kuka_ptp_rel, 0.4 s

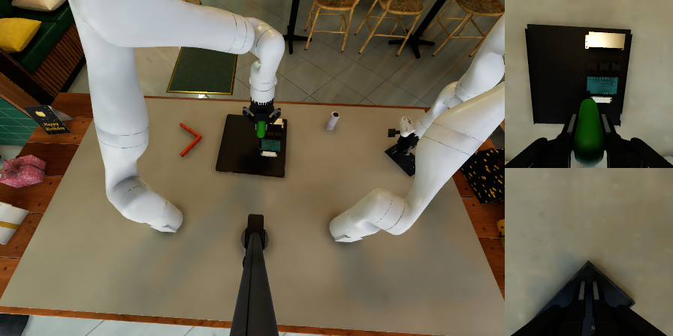R joints -29 42 15 105 -17 35 130, 412 -615 28, 0 0 -100, 97 -24 0, 8. L joints 36 29 -12 92 6 60 -49, 395 -3 192, 0 -2 -100, -2 -100 2, 31. Camera -98 3 805, 45 2 -89, 5 -100 0

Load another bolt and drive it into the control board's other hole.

R: PTP_REL {A1 -0.01, A2 0.07, A3 -0.02, A4 -0.07, A5 0.00, A6 0.03, A7 0.00}
R: GRIP(0.0)
L: GRIP(21.7)
